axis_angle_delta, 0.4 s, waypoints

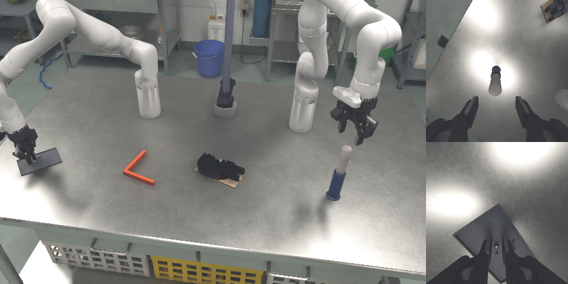R 450 -679 30, -1 7 -100, -99 -10 0, 17. L 445 432 273, 0 0 -100, -80 -60 0, 62. Camera 1390 158 978, -76 -12 -64, -15 99 0

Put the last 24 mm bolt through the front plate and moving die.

right position: 0.0 0.1 -0.1; rotation: -0.37 -0.83 -0.42 0.1; gripper: 0.0
left position: 0.0 0.0 0.0
